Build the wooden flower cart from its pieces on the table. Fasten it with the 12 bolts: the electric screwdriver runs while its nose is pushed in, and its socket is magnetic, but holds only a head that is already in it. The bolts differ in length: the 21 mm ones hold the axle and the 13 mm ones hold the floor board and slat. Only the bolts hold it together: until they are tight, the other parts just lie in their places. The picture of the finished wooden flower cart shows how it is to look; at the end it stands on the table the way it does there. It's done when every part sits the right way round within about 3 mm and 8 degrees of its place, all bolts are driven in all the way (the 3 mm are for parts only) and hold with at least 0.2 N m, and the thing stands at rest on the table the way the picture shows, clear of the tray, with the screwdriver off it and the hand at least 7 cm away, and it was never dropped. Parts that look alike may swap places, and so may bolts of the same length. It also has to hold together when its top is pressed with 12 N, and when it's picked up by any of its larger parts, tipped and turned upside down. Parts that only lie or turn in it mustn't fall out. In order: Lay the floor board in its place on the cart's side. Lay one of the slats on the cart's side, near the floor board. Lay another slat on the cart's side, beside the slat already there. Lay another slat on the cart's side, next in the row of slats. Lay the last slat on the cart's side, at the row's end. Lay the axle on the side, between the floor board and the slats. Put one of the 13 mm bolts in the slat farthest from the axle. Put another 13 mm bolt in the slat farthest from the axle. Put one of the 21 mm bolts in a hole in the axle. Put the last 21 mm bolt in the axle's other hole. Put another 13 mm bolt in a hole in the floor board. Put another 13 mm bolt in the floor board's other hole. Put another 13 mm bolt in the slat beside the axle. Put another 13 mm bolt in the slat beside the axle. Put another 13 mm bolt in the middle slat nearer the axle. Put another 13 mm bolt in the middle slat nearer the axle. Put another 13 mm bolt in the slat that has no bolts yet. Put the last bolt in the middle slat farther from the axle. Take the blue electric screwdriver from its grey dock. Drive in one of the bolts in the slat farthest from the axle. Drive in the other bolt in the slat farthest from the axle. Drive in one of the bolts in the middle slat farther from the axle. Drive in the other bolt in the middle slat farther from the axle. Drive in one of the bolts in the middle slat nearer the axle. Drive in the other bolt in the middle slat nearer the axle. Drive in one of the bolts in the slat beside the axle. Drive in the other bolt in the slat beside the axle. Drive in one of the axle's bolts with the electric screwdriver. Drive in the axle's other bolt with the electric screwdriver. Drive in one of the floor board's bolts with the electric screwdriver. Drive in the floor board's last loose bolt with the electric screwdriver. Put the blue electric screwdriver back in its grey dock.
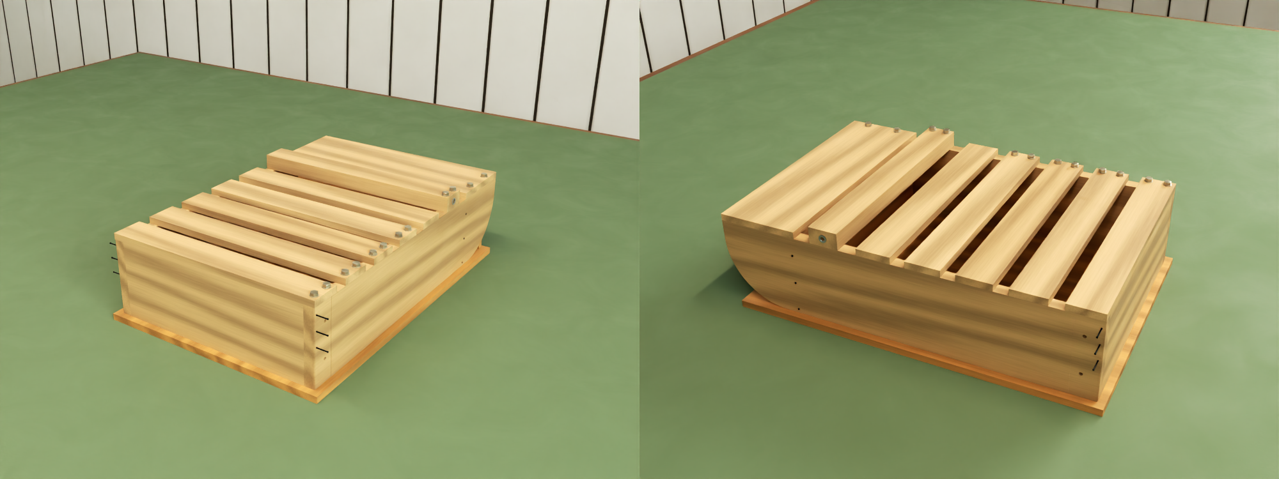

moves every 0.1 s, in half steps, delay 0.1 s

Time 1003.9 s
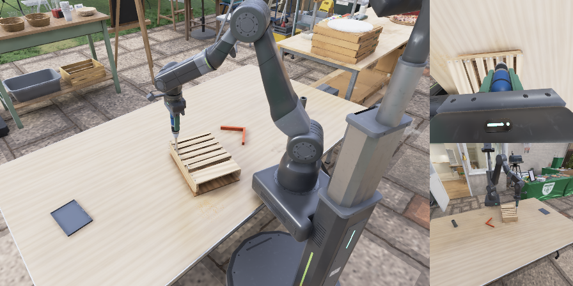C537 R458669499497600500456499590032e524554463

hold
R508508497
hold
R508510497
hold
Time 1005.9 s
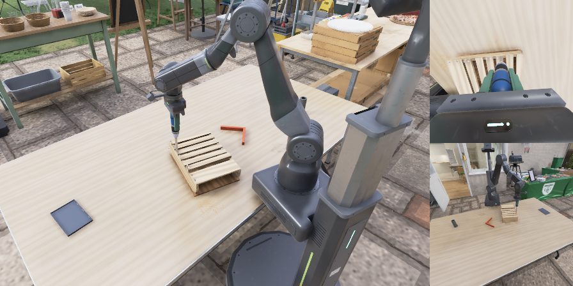C537 R458669499497600500456499590032e524554463

hold
hold
hold
hold
hold
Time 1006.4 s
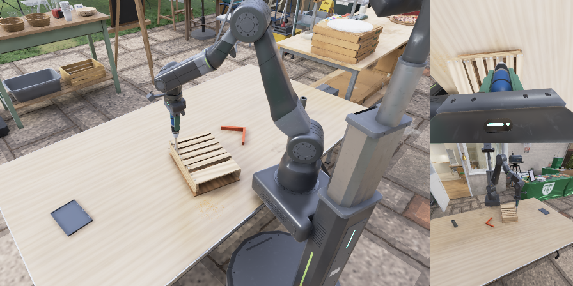C537 R458669499497600500456499590032e524554463

hold
hold
hold
hold
hold
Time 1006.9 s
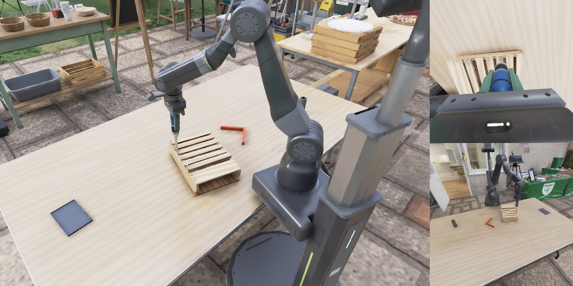C537 R458669499497600500456499590032e524554463

hold
hold
hold
hold
hold
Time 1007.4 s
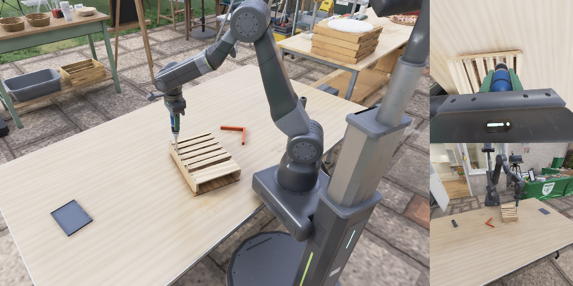C537 R458669499497600500456499590032e524554463

hold
hold
hold
hold
hold
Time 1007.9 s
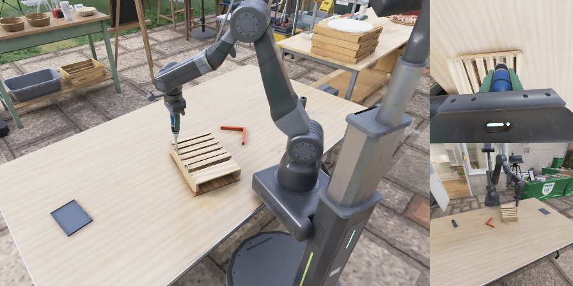C537 R458669499497600500456499590032e524554463

hold
hold
hold
hold
hold
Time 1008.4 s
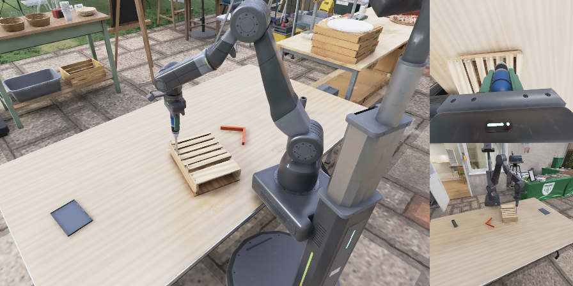C537 R458669499497600500456499590032e524554463

hold
hold
hold
hold
hold
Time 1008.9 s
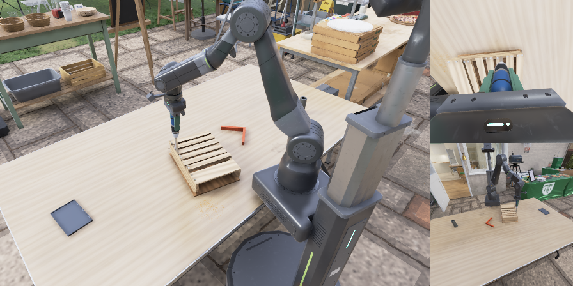C537 R458669499497600500456499590032e524554463

hold
hold
hold
hold
hold
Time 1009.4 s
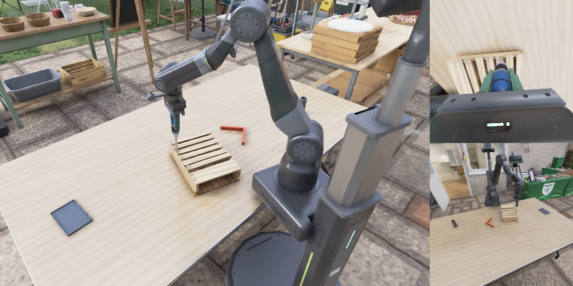C537 R458669499497600500456499590032e524554463

hold
hold
hold
hold
hold
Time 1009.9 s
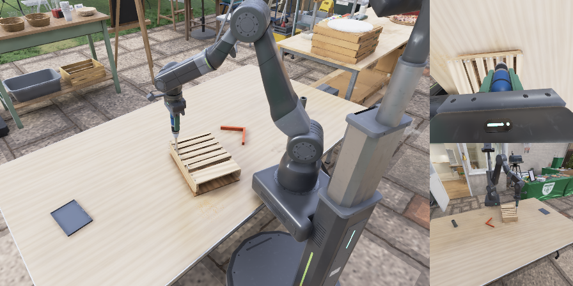C537 R458669499497600500456499590032e524554463

hold
hold
hold
hold
hold
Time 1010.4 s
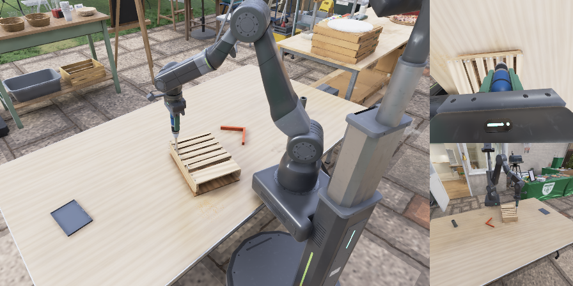C537 R458669499497600500456499590032e524554463

R508508497
R508504497
R506496495
R506488495
R508482497
R507472500
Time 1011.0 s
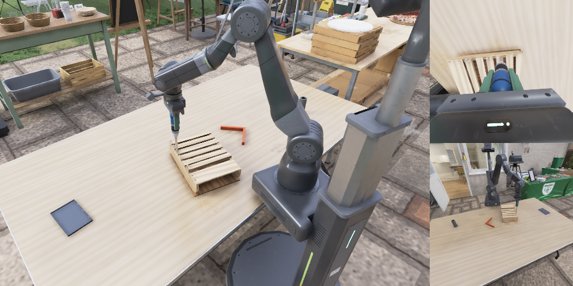C537 R458668498498600500456500590032e525554462

R504466499
R502472499
R502480499
hold
R503494500
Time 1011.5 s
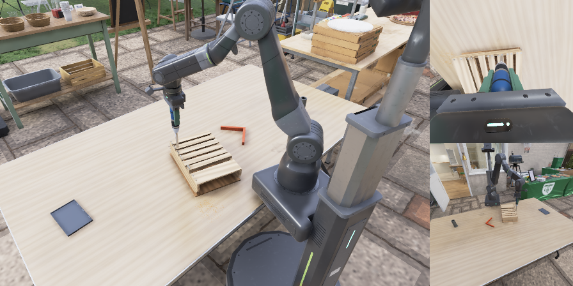C537 R459662498499600499456501590032e528552462

hold
hold
hold
hold
hold
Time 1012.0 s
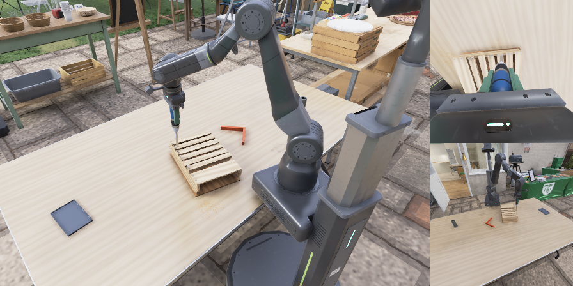C537 R459662498499600499456501590032e528552462

hold
hold
hold
hold
hold
